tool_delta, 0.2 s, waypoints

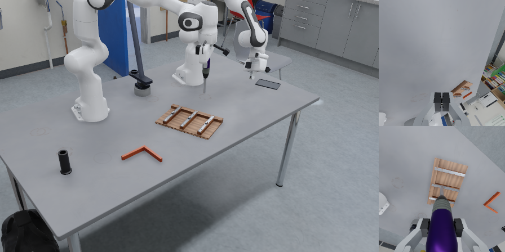R 110 644 1584, 3 100 1, -24 2 -97, 35. L 411 854 1910, -17 87 -47, 32 -40 -86, 2. Camera 986, 2 54 84, 100 -4 0

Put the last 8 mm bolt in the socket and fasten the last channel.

R508500500499500498465 L458530526495486492498
